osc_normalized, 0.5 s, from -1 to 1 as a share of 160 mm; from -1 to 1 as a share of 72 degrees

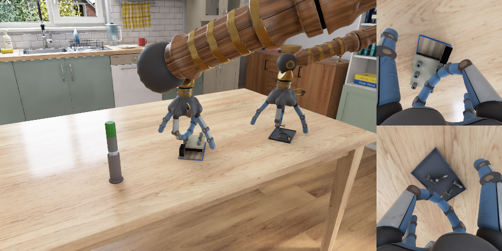R 550 -380 51, 0 0 -100, -34 94 0, 0, tips 0 -9 163, 115 0 177, 0 8 161, -116 0 177. L 738 30 59, 0 0 -100, -17 99 0, 0, tips 0 9 162, 127 0 172, 0 -10 162, -127 0 171. Base. Camera 19 726 524, 66 -65 -38, -70 -71 0

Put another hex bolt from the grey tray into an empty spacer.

[0.000, 0.000, 0.000, 0.000, 0.000, 0.000, 1.00, 0.000, 0.000, 0.000, 0.000, 0.000, 0.000, 0.000, 0.000, 0.000, 0.000, 0.000, 0.000, -0.001, 0.002, -0.019, 0.000, 0.000, 0.000, 0.99, 0.000, 0.026, 0.013, 0.000, 0.000, 0.000, 0.000, -0.033, 0.018, 0.000, 0.000, 0.000, 0.000, 0.000, 0.000]
